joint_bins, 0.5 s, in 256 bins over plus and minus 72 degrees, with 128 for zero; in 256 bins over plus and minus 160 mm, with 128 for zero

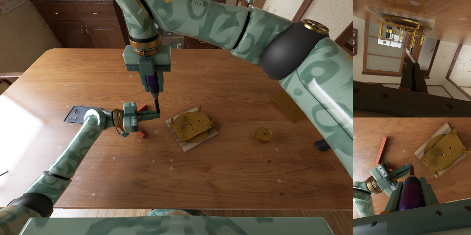R joints 102 -2 -81 74 -133 123 -145, 488 70 238, -1 0 -100, -1 -100 0, 33. L joints 22 26 -20 96 125 -69 121, 484 79 99, 21 -97 -12, 98 21 0, 3. Torso joints 269. Base. Head 0 55. Camera 167 0 533, 57 0 -82, 0 -100 0

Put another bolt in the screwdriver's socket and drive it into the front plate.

129 128 128 127 129 128 127 0 128 128 128 128 128 128 128 0 128 128 128 128 128 128
